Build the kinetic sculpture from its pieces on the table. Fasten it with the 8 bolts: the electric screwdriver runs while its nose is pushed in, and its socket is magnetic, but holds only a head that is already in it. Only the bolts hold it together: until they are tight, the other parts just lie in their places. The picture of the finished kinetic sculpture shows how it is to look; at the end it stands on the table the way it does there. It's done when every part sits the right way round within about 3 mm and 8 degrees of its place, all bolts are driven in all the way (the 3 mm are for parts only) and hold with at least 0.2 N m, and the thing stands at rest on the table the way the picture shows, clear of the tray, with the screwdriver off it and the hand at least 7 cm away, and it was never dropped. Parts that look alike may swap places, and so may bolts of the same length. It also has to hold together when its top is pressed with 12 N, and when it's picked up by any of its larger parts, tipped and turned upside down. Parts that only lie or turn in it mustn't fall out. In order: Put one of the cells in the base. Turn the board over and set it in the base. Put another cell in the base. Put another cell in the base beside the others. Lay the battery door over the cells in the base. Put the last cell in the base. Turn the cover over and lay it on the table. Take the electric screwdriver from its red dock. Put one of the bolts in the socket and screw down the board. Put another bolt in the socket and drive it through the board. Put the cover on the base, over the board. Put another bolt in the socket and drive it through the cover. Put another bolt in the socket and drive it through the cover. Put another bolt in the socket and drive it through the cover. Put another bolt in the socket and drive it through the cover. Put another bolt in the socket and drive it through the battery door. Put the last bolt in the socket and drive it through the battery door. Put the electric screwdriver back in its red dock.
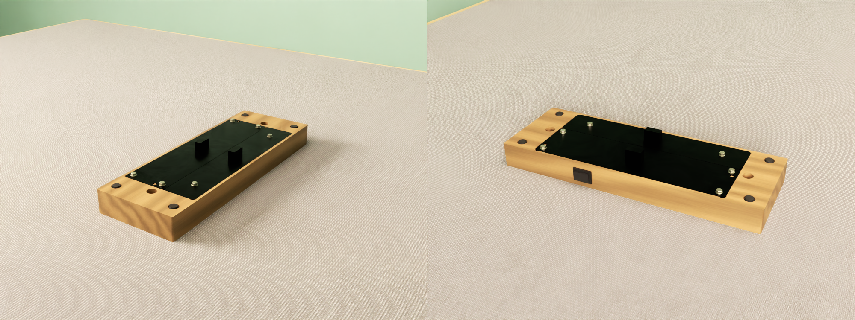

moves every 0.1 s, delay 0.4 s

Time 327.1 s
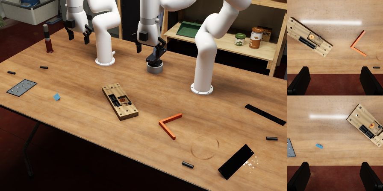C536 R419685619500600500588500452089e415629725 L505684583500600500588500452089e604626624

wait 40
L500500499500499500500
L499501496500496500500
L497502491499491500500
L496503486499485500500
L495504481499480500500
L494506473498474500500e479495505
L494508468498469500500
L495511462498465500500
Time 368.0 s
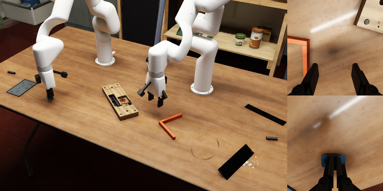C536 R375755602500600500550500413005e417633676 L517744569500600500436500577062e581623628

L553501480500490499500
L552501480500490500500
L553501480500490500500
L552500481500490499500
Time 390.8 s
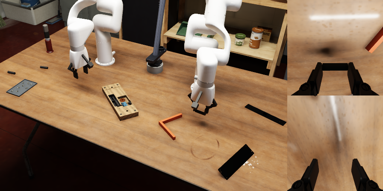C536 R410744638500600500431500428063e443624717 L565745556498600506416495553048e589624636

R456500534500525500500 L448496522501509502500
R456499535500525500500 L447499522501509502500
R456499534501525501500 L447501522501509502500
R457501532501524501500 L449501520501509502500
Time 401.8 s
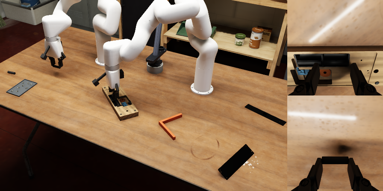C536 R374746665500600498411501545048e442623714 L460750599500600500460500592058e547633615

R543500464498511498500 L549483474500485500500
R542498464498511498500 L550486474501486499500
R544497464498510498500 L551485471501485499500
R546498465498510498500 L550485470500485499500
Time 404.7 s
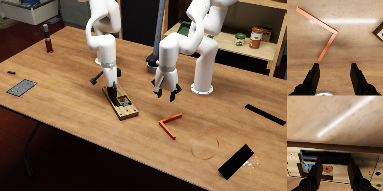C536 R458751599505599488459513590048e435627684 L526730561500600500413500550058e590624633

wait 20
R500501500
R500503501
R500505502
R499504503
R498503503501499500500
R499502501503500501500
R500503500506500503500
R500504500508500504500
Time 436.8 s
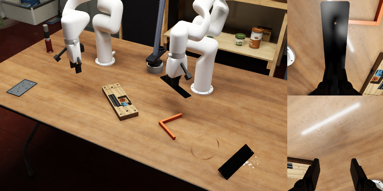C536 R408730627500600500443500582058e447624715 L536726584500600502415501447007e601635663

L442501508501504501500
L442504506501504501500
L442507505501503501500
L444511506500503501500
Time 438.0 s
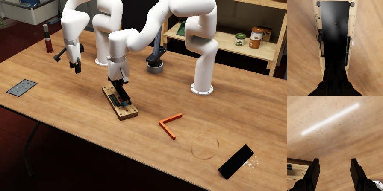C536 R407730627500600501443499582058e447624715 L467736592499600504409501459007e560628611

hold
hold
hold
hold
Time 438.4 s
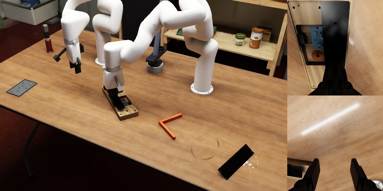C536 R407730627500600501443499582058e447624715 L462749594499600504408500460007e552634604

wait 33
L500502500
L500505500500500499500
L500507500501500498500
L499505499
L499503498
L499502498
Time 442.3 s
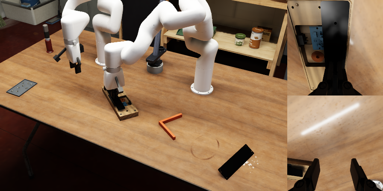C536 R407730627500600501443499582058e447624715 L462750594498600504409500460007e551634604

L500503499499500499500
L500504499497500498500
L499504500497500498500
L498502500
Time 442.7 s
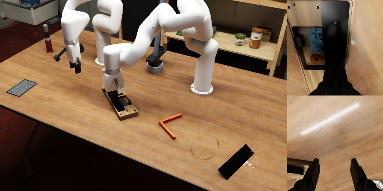C536 R407730627500600501443499582058e447624715 L462752593500600505409502460007e550635603

L497501499
hold
hold
hold
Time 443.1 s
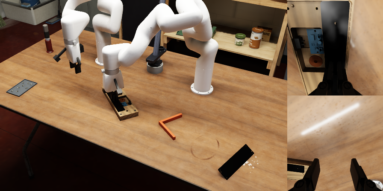C536 R407730627500600501443499582058e447624715 L461754593502600501409503460007e548636603

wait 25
L499501500500500500515
L499501500500500500511
hold
hold
hold
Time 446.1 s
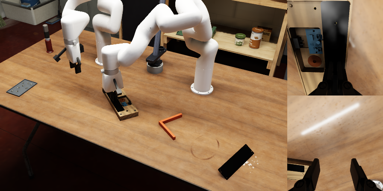C536 R407730627500600501443499582058e447624715 L461754593503600501409503459007e548636603

L500500501
L500496501
L500489501
L505481496500500501494
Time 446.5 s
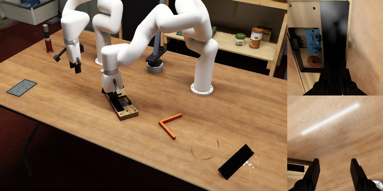C536 R407730627500600501443499582058e447624715 L461754593503600501409503459018e547636603

L517476488500501500500
L531479478500503500500
L539484472500506500500
L544493467501509500500
L545495465501511500500
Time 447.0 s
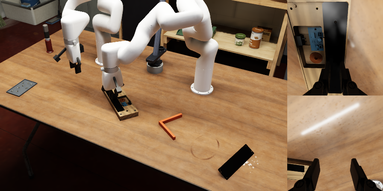C536 R407730627500600501443499582058e447624715 L461749593502600501408502460018e550634605

L546496463500512500500
L546497465500513500500
L546499465500513500500
L544499465500512500500
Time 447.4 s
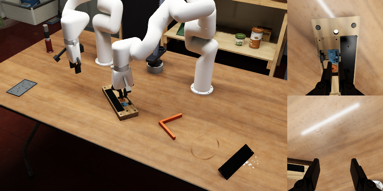C536 R407730627500600501443500582058e447624715 L476743581502600501405502467012e562628610

L543500464500512500500
L544499464500512500500
L543499467500513500500
L543499467500513500500
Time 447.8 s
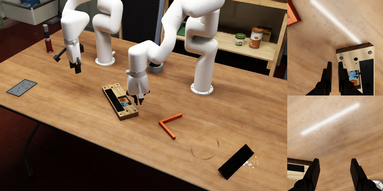C536 R407730627500600501443500582058e447624715 L496742566501600501401501485012e569625616

L545501467500512500500
L545501467500512500500
L546501466500512500500
L546500466500513500500
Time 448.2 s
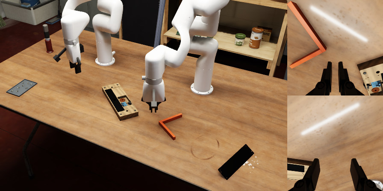C536 R407730627500600501443500582058e447624715 L514741551501600500400501504012e573624617

L545499467500513500500
L547498468500512500500
L546499468500512500500
L546499467500512500500
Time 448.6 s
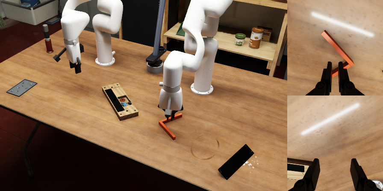C536 R407730627500600501443499582058e447624715 L533742537501600501402501522012e576624615

L546500465500512500500
L544499466499512500500
L544501467500513500500
L546501468500513500500
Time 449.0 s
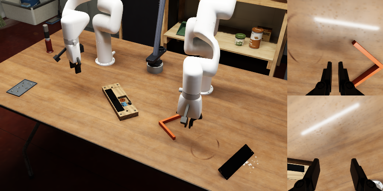C536 R407730627500600501443499582058e447624715 L552741523501600501408500539012e578625609

L546503468500512500500
L545503466499511500500
L544505464499510500500
L541507468500507500500
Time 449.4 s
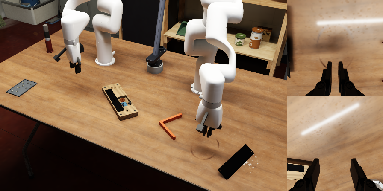C536 R407730627500600501443499582058e447624715 L571741508501600501417500556012e581628600

L532510475500504500500
L519512485
L507511493
hold
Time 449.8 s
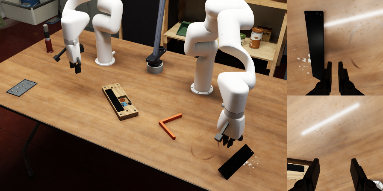C536 R407730627500600501443499582058e447624715 L590742494501600500427500569012e586634589

hold
hold
hold
hold
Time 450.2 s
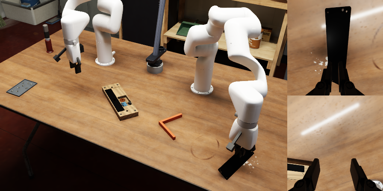C536 R407730627500600501443499582058e447624715 L599747486500600501430500571012e589640581

hold
L500500500
hold
hold
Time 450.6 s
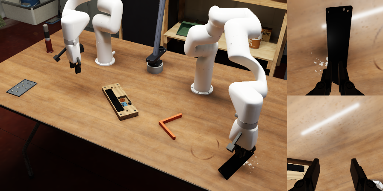C536 R407730627500600501443499582058e447624715 L599747486501600500430500571012e589639581

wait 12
L500503500
L500507501
L500510502
L499510501
L499510501e505503498
L498511502500500501500
L498510502
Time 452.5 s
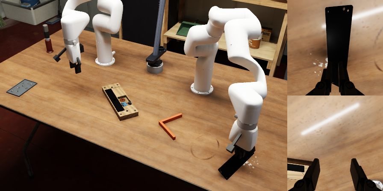C536 R407730627500600501443499582058e447624715 L599749487501600500430500571012e589640581

L496508502
L497508503
L498506503
L497505502
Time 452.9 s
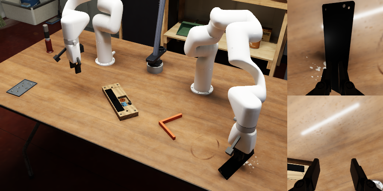C536 R407730627500600501443499582058e447624715 L599753487500600500430500571012e590641580

L497505502
L498504502
L500502501500500500540
L502499502500500500540
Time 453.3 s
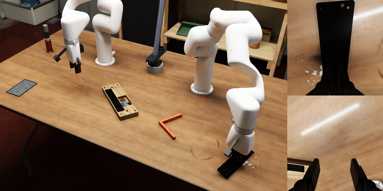C536 R407730627500600501443499582058e447624715 L598756488500600500430500571012e590641579

L505496506500500500540
L512497512500500500540
L519499517500500500540
L520503519500500500538
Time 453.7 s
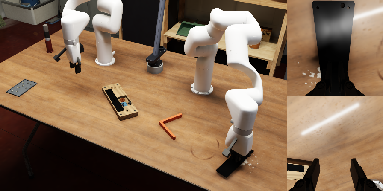C536 R407730627500600501443499582058e447624715 L597758489500600500430500571012e590642579

L514501513
L507500507
L503500503
hold
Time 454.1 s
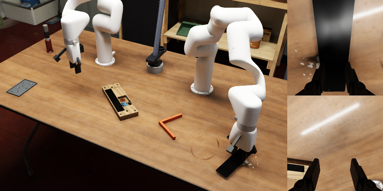C536 R407730627500600501443499582058e447624715 L603757495500600501430499571042e591639582

hold
hold
L500500500
hold
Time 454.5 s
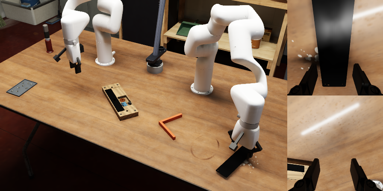C536 R407730627500600501443499582058e447624715 L606757497500600500430500571066e592638584

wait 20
L500501500
L501504500
L501507500
L501508500
L500506499
hold
hold
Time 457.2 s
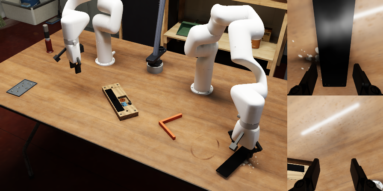C536 R407730627500600501443499582058e447624715 L606758497500600500430500571066e592638584

L500500500500500500480
hold
hold
hold
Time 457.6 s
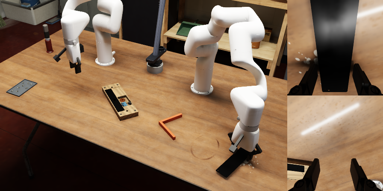C536 R407730627500600501443499582058e447624715 L606760497500600500430500571066e593639582

hold
hold
L500500500500500500492
L500496500
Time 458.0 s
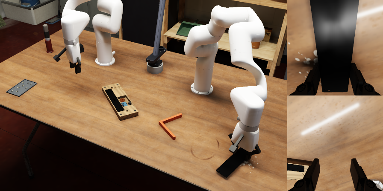C536 R407730627500600501443499582058e447624715 L606760497500600500430500571054e593639582

L500490500
L500485499
L499484500
L499488500
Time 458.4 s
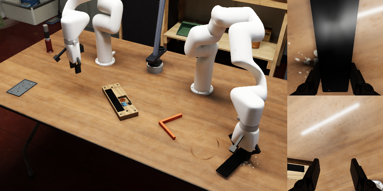C536 R407730627500600501443499582058e447624715 L606760497500600500430500571053e593639582

hold
hold
hold
hold
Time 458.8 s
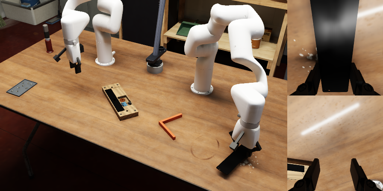C536 R407730627500600501443499582058e447624715 L606755497500600500430500571053e592637585

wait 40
R501496499 L500495500
R502491499500500500462 L499487501
R508487493498502497500 L494475504500499501500
R516488487496506492500 L486466511502496503500
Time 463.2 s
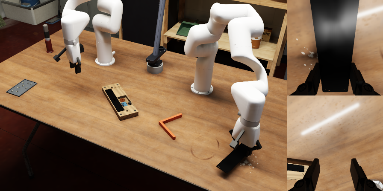C536 R407730627500600501443499582058e447624715 L606754497500600500430500571053e592637585

R519491484494510488500 L473464518504492506500
R519495483493512484500 L461467523507486510500
R518498485494512482500 L453477526510483513500
R518498486494513481500 L453481526512481514500
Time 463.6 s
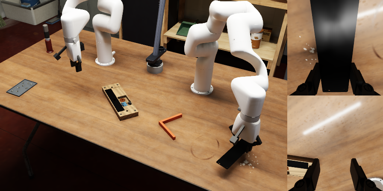C536 R410726625503600499445503584055e447624716 L604747498499600500429499571053e591635588

R517499486494513481500 L452484526513481513500
R516500485495512481500 L451488529514481513500
R515501485496511481500 L451490529515481513500
R516500485497511480500 L452490529516481512500
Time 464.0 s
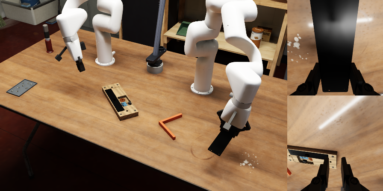C536 R418724618524596488463521590020e445624715 L588735508484598508417482553053e587629598

R515500486498511479500 L450490528517483511500
R515500486498511479500 L449492529518483511500
R515501486498510479500 L448492529519483511500
R516500486499509479500 L449490528519483510500
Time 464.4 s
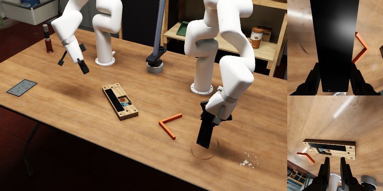C536 R425724612546585475487534593020e441623711 L568729520463591520411459522053e585627603

R516500485500509478500 L449489528520485510500
R517499485500508478500 L451490529521486509500
R517500486501507477500 L451490529522486509500
R516500486501507477500 L449492529523487509500
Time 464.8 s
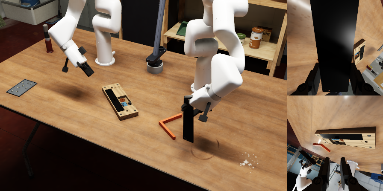C536 R431724605564568465511537592020e437623705 L547726532445578530417446488053e583626607

R515500487501506478500 L450493528523489508500
R516499487502505478500 L451493530524490507500
R517499486502504477500 L451491530525490507500
R516500486502503477500 L451492529525492507500
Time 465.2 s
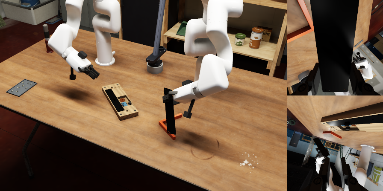C536 R438724599579545458532528590020e431624695 L527721544429560539429445455053e581625609

R518501485502502479500 L452492528524493507500
R522502483502501481500 L450491530526494507500
R522501485501500486500 L449490530526495506500
R517502490 L450491528525496506500
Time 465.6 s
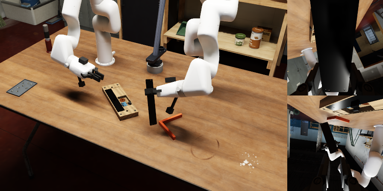C536 R445723593586520453545513588020e425628683 L506718557419538545442460429053e579626608

R511501493 L450492530522498505500
R506501497 L454493529516499504500e491506489
L464494522508499502500
L474498516504499501500
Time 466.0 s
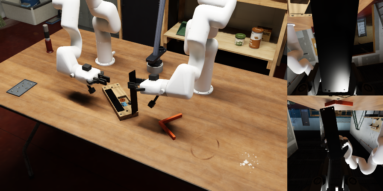C536 R453724587588500452548500588020e420634672 L485714569413514548450485415053e576627603

L487500507
L494501504
L499500501
hold
